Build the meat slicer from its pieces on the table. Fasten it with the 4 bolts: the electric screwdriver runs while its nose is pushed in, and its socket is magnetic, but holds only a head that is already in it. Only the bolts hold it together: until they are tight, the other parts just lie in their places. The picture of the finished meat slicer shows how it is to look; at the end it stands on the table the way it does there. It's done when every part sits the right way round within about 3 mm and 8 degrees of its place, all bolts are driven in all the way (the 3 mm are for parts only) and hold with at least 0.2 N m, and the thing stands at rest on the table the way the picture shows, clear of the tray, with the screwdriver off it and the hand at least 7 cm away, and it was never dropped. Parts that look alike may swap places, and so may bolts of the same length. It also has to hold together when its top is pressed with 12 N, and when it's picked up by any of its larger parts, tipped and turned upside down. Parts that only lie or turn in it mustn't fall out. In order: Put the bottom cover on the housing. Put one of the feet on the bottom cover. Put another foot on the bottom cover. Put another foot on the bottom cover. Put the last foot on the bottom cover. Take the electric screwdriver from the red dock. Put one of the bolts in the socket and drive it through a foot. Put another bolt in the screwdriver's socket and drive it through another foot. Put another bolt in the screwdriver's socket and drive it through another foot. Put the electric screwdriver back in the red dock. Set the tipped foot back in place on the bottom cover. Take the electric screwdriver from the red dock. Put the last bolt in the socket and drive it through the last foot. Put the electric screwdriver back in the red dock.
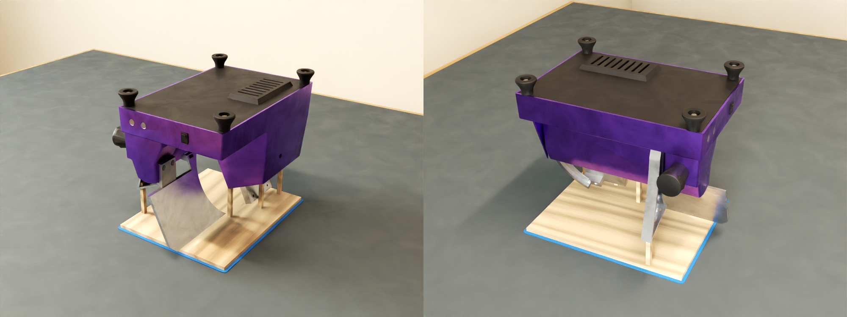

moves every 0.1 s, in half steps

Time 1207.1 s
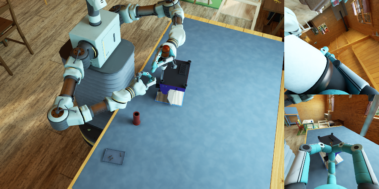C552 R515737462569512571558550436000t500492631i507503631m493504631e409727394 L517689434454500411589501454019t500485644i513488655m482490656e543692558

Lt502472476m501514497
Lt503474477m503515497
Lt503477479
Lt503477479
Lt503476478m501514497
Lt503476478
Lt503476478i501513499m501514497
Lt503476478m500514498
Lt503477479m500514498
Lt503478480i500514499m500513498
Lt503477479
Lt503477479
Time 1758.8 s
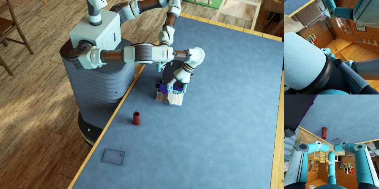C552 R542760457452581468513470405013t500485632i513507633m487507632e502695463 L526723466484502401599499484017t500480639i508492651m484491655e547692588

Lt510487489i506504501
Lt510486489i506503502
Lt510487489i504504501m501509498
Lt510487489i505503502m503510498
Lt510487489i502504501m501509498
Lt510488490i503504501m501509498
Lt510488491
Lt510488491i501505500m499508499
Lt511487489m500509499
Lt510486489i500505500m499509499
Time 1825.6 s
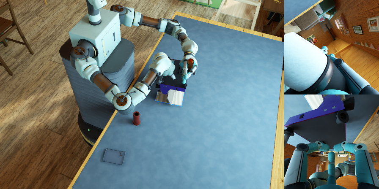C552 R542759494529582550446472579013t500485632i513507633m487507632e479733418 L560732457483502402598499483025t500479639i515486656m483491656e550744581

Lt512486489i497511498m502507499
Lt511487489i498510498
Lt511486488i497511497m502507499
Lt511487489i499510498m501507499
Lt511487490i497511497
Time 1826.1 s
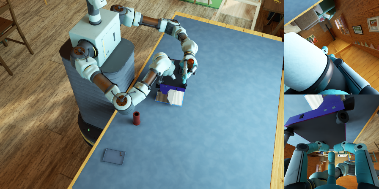C552 R542759494529582550446472579013t500485632i513507633m487507632e479733418 L560732457483502402598499483026t500478637i514486656m481490657e550744581

Lt511488491i499510497
Lt511488490i497511496m502508498
Lt511486489i500509497
Lt511487490i499508496m503509498
Lt512486489i501507498m503509498
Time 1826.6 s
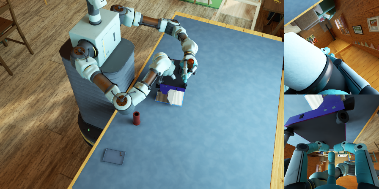C552 R542759494529582550446472579013t500485632i513507633m487507632e479733418 L560732457483502402598498483017t500480639i508492652m485492655e550744581

Lt511487490i503505499
Lt511486489i505503501
Lt511487489i504504501
Lt511486489i506503502
Lt511487489i503504501
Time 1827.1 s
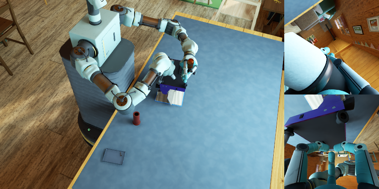C552 R542759494529582550446472579013t500485632i513507633m487507632e479733418 L560732457483502402598498483017t500479638i510491652m486492655e550744581

Lt511487490i504503502
Lt511486489m500508499
Lt511488490i501504501
Lt511486489i500505500m499508499
Lt511487489
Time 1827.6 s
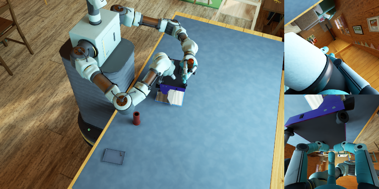C552 R542759494529582550446472579013t500485632i513507633m487507632e479733418 L560732457483502402598498483020t500479639i513488655m486492655e550744581

Lt511487490
Lt511486489i500506500m499508499
Lt511487490
Lt511486489i500506500
Lt511486489
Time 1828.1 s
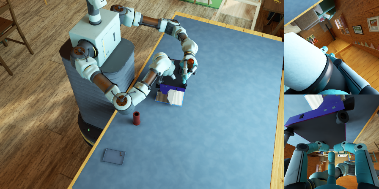C552 R542759494529582550446472579013t500485632i513507633m487507632e479733418 L560732457483502402598498483021t500480640i514486656m486492655e550744581

Lt511486488i499507499m499507499
Lt511486489i500507499
Lt511486489i499507499m499507499
Lt512487489i498508499m499508499
Lt511486489
Lt511487489i498508499
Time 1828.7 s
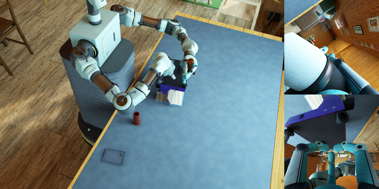C552 R542759494529582550446472579013t500485632i513507633m487507632e479733418 L560732457483502402598498483022t500479638i514487656m485492655e550744581

Lt511487490i498508499
Lt511486489
Lt511487490
Lt511487489
Lt511486488i499508499
Lt511487489m500507500
Lt511488490i498508499
Lt511488491i498508498m500507499
Lt511488491m499507499
Lt511488490i498509498
Lt511487489i499508499m502508499
Lt511486489m503509498
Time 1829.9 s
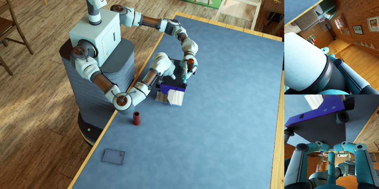C552 R542759494529582550446472579013t500485632i513507633m487507632e479733418 L560732457483502402598498482022t500479638i511489654m482491656e550744581

Lt511488490i500507499m502509499
Lt512487489m501508499
Lt511487490m502508499
Lt512487490i500508499m502508499
Lt511488490m503509498
Lt511487489i500507499m504510498
Lt511486489m505511497
Lt511488490i500506500m505512497
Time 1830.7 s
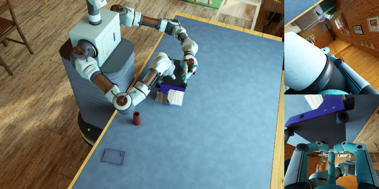C552 R542759494529582550446472579013t500485632i513507633m487507632e479733418 L560732457483502402598498482021t500479638i510490654m482490657e550744581

Lt511488490
Lt511487489i501505500m505512497
Lt511488490i502505500m503511497
Lt511488491m504511496
Lt511488491i501505500m502511497
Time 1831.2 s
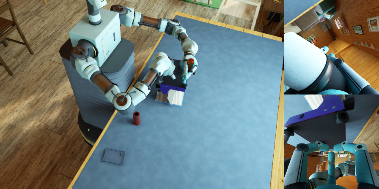C552 R542759494529582550446472579013t500485632i513507633m487507632e479733418 L560732457483502402598498482021t500479639i513488656m486492655e550744581

Lt511488490m501510497
Lt512486489m499508497
Lt512486489m501509496
Lt511487490
Lt512486489m498506499
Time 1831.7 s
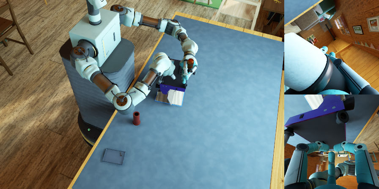C552 R542759494529582550446472579013t500485632i513507633m487507632e479733418 L560732457483502402598499483017t500480640i514486656m491497651e550744581

Lt511487489m495504501
Lt511486489i499508499
Lt511487489i498508499m495504501
Lt511487490m495504501
Lt511487490i498508499m495504501
R498496502 L496506500t511487490i499508499m496504501
R496492502 L496504502t511487489m496504501
R494480505 L496502502t511486488
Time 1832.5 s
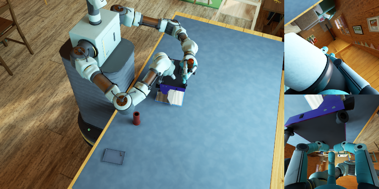C552 R542759494529582550446472579013t500485632i513507633m487507632e479733418 L560732457483502402598499483021t500480639i513487656m486493654e550744581

R489464507 L496496504t511487489i499509499m499505500
R485446511 L497490506t511488490
R481434514 L497480506t511488491
R481434514 L497468506t511488491m499505500
R483444512 L498450504t511488490i499508499m498505500
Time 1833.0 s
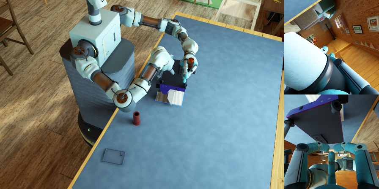C552 R540751496529582550446471579013t500485632i513507633m487507632e480727418 L560731457482501402598499482022t500479639i514487656m485492655e550744582

R487458511 L498434502t511487489i498509498
L498436502t512486489i499508498
L498440500t511488490i499509498
L498454500t512487489i499508499
L496468500t511487490i500507499m499507500
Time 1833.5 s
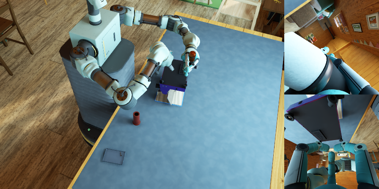C552 R539744497529582550446471579013t500485632i513507633m487507632e481724419 L560719458482500402598499482021t500478638i511489654m484491656e552736582

Lt512487490
L494488503t511488490i501507500m500508499
Lt511487489i501506500m499507499
Lt512486489
Lt512487489m500508499
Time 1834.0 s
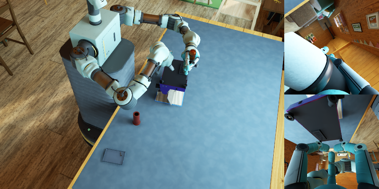C552 R539744497529582550446471579013t500485632i513507633m487507632e481724419 L560717458482500402598499482022t500478637i512488655m484491656e552734582

Lt512487489m502509498
Lt511487490i500506500
Lt511488491m502509498
Lt511488490
Lt511486489i500507499m500508499
Lt512486489i500507499
Lt512486489i500507499m499508499 B500498500
Lt512486489i498508499 B500492500
Lt511486489 B500482500
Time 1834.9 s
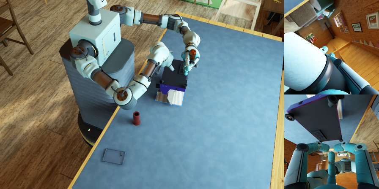C552 R539744497529582549446472579013t500485632i513507633m487507632e480724417 L560717457482500402598499482021t500480640i514487656m486492655e551734580

L493498495504500498500t511486489i497508498m498508500 B499471500
Lt511486489 B499461500
Lt511486488i498508498m499508499 B499453500
Lt511486489i499508499m502510498 B499446500
L498496500t512486489i498508499m505512497 B498441500
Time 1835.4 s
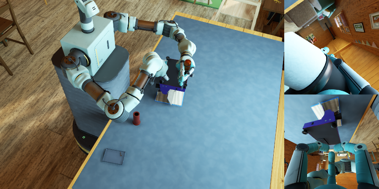C552 R530744479529582550446472579013t500485632i513507633m487507632e471724398 L552717439482501402598499482022t500479639i511489654m482490657e542734561

Lt512486489m502510498 B498437500
Lt512486488i500507499m507513496 B499434500
Lt511486489i501506500m501510498 B499432501
Lt512486489m506512496 B498433500
Lt512486489m506512496 B498436500
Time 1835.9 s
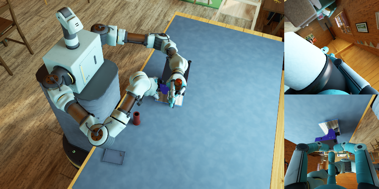C552 R514744444529582550446471579013t500485632i513507633m487507632e456724366 L536717405483501402598499483021t500480639i513487655m485492656e527734529

Lt512486488i500507499m500509498 B499440500
Lt511486489m498508498 B499445500
Lt512486489m498508497 B499453500
Lt511487490m504512495 B499461500
Lt511486489i500507500m501510496 B499470500
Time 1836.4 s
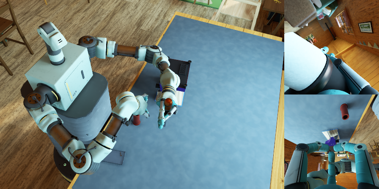C552 R502744419529582550446471579013t500485632i513507633m487507632e445724341 L524717379482501402598499482018t500480639i512488655m487494654e516734504

Lt512486489m496506498 B499480500
Lt511486489m493504500 B500490500
Lt512486488i500507499m491503501
Lt511486489m495504501
Lt512486489m490502502
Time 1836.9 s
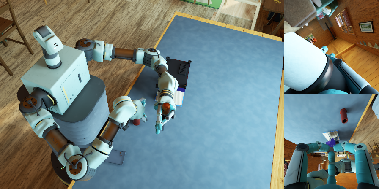C552 R500744415529582550446472579013t500485632i513507633m487507632e442724336 L522717375483501402598499483022t500479638i514486656m485494653e513734499

Lt512487489i497509498m497505501
Lt512486489m493503502
Lt511487490m501506500
Lt512487490i499508499
Lt511487489i499508499m502506499
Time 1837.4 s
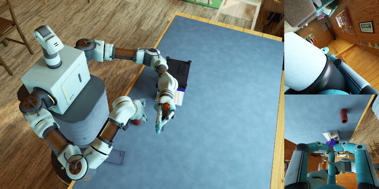C552 R500744414529582550446471579013t500485632i513507633m487507632e442724336 L522717374482501402598499482021t500480640i511488655m482491656e513734499

Lt511486488m502507499
Lt511487489i500508499
Lt512488490m502507499
Lt512488491
Lt512488491m503508498
Lt512488490
Lt512487489i501506500
Lt512486489
Lt512488490i501506500m501507499
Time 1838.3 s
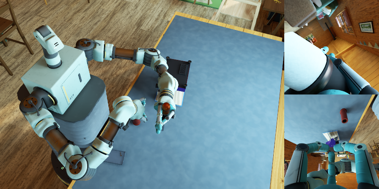C552 R500744414529582550446471579013t500485632i513507633m487507632e442724336 L522717375482501402598499482021t500478638i513488655m486492655e513734499

Lt512487490
Lt512487490
Lt512487490m501507499
Lt512486489
Lt511486489
Lt512486488
Lt511486489i498507499
Lt512486489m502508499
Lt512486489i497508499
Lt512486489
Lt511486489
Lt512486488i494510497m505511497
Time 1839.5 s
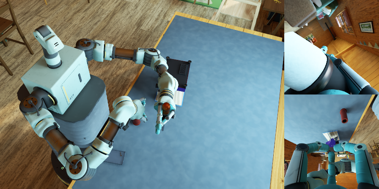C552 R500744414529582550446471579013t500485632i513507633m487507632e442724336 L522717375482501402598499482025t500480640i516486656m481489657e513734499

Lt511486489m506511497
Lt512486489
Lt512486489i499507499
Lt512486489
Lt512486489i501506499m500508498
Lt512486489i501506499
Lt511486489
Lt512486488
Lt511486489m498507500
Lt512486489i501505500
Lt512487489
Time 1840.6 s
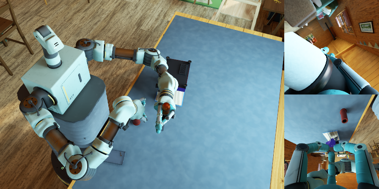C552 R500744414529582550446471579013t500485632i513507633m487507632e442724336 L522717375482501402598499482021t500479638i513488655m485492655e513734499

Lt512486489
Lt512487489i501506500
Lt512487490
Lt512486489i500507500
Lt512487490i500507500
Lt512487489
Lt512486488
Lt512487489i496509498
Lt512488490i494510498
Lt512488491i496509498
Lt512488491
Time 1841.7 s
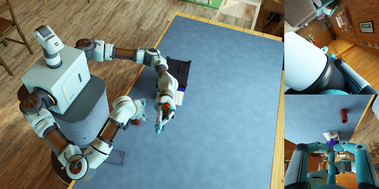C552 R500744414529582550446471579013t500485632i513507633m487507632e442724336 L522717375482501402598499482022t500479639i513487656m484492655e513734499

Lt512488490
Lt512486489i499507499
Lt512487489
Lt512486489
Lt512487490m501508499
Lt512487490i500507499
Lt512486489
Lt512486489
Lt512486488
Lt512486489
Lt512486489
Lt512486489i501506500
Lt512486489
Lt512486489
Lt512486488i500507499
Lt512486489
Lt512486489
Lt512486489i500507499
Lt512486489
Lt512486489
Lt512486489i500507499
Lt512486489m503509498
Lt512486488i501506500
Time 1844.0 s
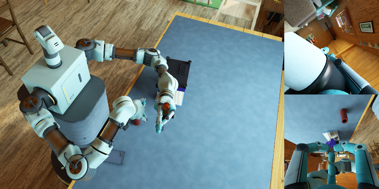C552 R500744414529582550446471579013t500485632i513507633m487507632e442724336 L522717375482501402598499482020t500480640i511489654m484491656e513734499

Lt512486489
Lt512486489m503509498
Lt512487489
Lt512486489
Lt512487489m502508498
Lt512487490
Lt512486489
Lt512487490
Lt512487489
Lt512486488
Lt512487489m500507499
Lt512488490
Lt512488491m499507499
Lt512488491m499506499
Lt512488490
Lt512487489m500507499
Lt512486489
Lt512488490
Lt512487489
Lt512487490i500507500m500507499
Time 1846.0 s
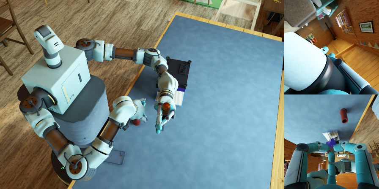C552 R500744414529582550446471579013t500485632i513507633m487507632e442724336 L522717375482501402598499482021t500478637i513487655m486493655e513734499

Lt512487490
Lt512488490
Lt512487489i497509498
Lt512486489i495510498
Lt512487489i497509498m499506500
Lt512487489i500508499
Lt512487490i500508499
Lt512488491m500507499
Lt512488490i500507499m502508499
Lt512486489
Lt512486489m501508499
Lt512486489m501508499
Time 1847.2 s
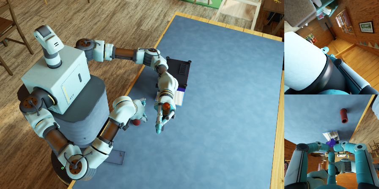C552 R500744414529582550446471579013t500485632i513507633m487507632e442724336 L522717375482501402598499482023t500479639i512488655m481489657e513734499

Lt512486489
Lt512486489
Lt512486488m503510498
Lt512486489m504510498
Lt512486489
Lt512487489i501506500m503510497
Lt512486489m503510497
Lt512487489i501506500m503510497
Lt512487490
Lt512486489
Lt512487490
Lt512487489
Lt512486488m499507500
Lt512487489
Lt512488490i498508499m499507500
Lt512488491
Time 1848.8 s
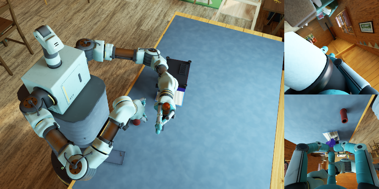C552 R500744414529582550446471579013t500485632i513507633m487507632e442724336 L522717375482501402598499482023t500478637i514487656m485492655e513734499

Lt512488491m500508499
Lt512488490i497508498
Lt512486489m500508499
Lt512486489i499507499
Lt512487490i500507499m502509498
Lt512486489
Lt512486488
Lt512486489m501508498
Lt512486489
Lt512486489
Lt512486489m500508498
Lt512487489m501508498
Lt512486489
Lt512487489
Lt512487490i501506500
Lt512487490m499507500
Lt512487489i501506500
Lt512486489i501506500m499507500
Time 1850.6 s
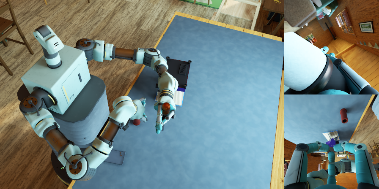C552 R500744414529582550446471579013t500485632i513507633m487507632e442724336 L522717375482501402598499482020t500479639i513487656m486493655e513734499

Lt512487489m497506500
Lt512487490m497506500
Lt512487489i500506499
Lt512487490
Lt512487489i499507499
Lt512487490i498507499m500508499
Lt512486489
Lt512487490i498507499
Lt512487489m502509498
Lt512486488m503509498
Lt512487489i499507499
Lt512488490
Lt512488491m501508499
Lt512488491
Lt512488490
Lt512486489i501507500
Lt512487489m501508498
Lt512487490
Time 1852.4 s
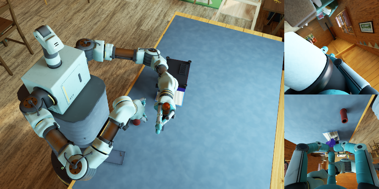C552 R500744414529582550446471579013t500485632i513507633m487507632e442724336 L522717375482501402598499482023t500479638i514487656m484492655e513734499

Lt512486489i501507499m502509498
Lt512487490i501507500
Lt512487489i500507499m502508498
Lt512486489i498508499m501508499
Lt512487489i498509499
Lt512487490i498509498
Lt512486489m500508499
Lt512487490i498509498
Lt512487489
Lt512486488i499508499
Lt512487489
Lt512487490i500507499
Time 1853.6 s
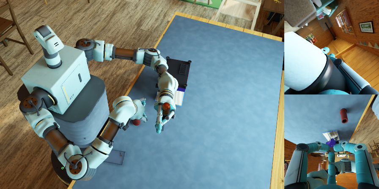C552 R500744414529582550446471579013t500485632i513507633m487507632e442724336 L522717375482501402598499482020t500479639i510489654m484492656e513734499

Lt512488491i501506500
Lt512488490
Lt512487489i501506500
Lt512487489i501506500
Lt512487490m501508498
Lt512488491
Lt512488490m501508498
Lt512487489m501508498
Lt512487489m500507499
Lt512488490i498508498
Lt512488491
Lt512488491m499507499
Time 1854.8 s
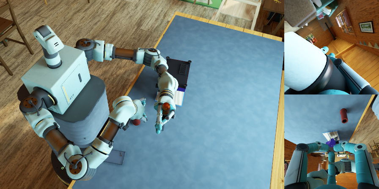C552 R500744414529582550446471579013t500485632i513507633m487507632e442724336 L522717375482501402598499482019t500479639i512488655m486493655e513734499

Lt512488490i500507499
Lt512486489i499507499
Lt512487489m498507500
Lt512487490
Lt512486489m500507499
Lt512487490i501506500m500508499
Lt512487489
Lt512486488i501506500
Lt512487489i502506500
Lt512488490
Lt512488491i501506500
Lt512488491
Lt512488490m502508498
Lt512487489
Lt512487489m501508498
Lt512487490i498508498
Lt512488491i497508498m500508499
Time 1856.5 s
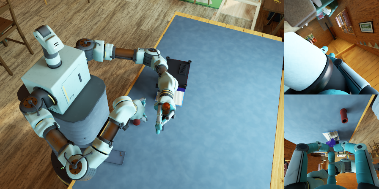C552 R500744414529582550446471579013t500485632i513507633m487507632e442724336 L522717375482501402598499482022t500478638i514487656m486493655e513734499

Lt512488490i499507499m499507500
Lt512486489i500507499
Lt512487489
Lt512487490m500508499
Lt512486489i500507499m500508499
Lt512487490i501506500
Lt512487489m500508499
Lt512486488
Lt512487489i500506500
Lt512488490m502509498
Lt512488491
Lt512488491i501506500m502509498
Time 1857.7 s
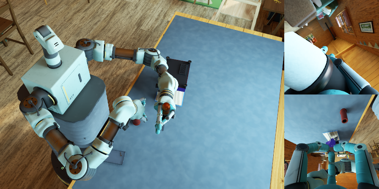C552 R500744414529582550446471579013t500485632i513507633m487507632e442724336 L522717375482501402598499482024t500479639i515486656m484492656e513734499

Lt512488490m503509497
Lt512486489
Lt512487489m502509498
Lt512486489i497508499m500507499
Lt512487490i497509498
Lt512487490m499507499
Lt512486489i498508498
Lt512486489i497509498m498506500
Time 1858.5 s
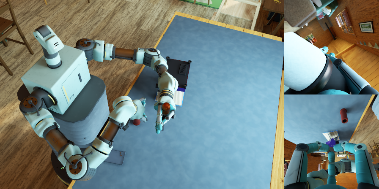C552 R500744414529582550446471579013t500485632i513507633m487507632e442724336 L522717375482501402598499482019t500480640i513487655m488494654e513734499

Lt512486489i497509498
Lt512487489
Lt512486489
Lt512487489i501507500m500507499
Lt512487490
Lt512487490i501506500m499507499
Lt512487489i501507499
Lt512486489
Lt512487489m500507499
Lt512487490i500507499
Lt512487489
Lt512488490
Lt512487490
Lt512488490
Lt512487490i501507500
Lt512486489m499507500
Lt512488490i502506500
